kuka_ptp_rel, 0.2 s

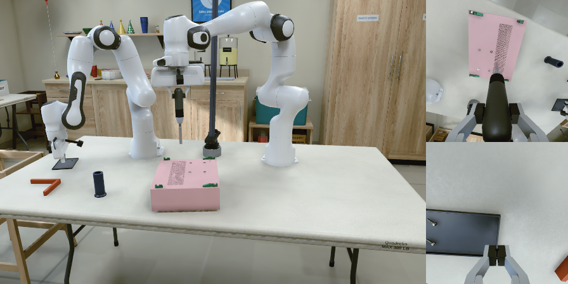R joints -52 15 0 150 5 19 -170, 311 -682 51, -3 9 -100, 92 40 1, 2. L joints 31 3 14 104 -2 72 65, 479 -40 404, 2 2 -100, 35 -94 -1, 32. Camera 1748 316 617, -94 -17 -29, -17 99 -1

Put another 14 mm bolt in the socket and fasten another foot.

R: PTP_REL {A1 2.55, A2 -1.10, A3 -0.06, A4 -0.30, A5 1.86, A6 3.66, A7 8.60}
R: GRIP(0.0)
L: GRIP(0.3)
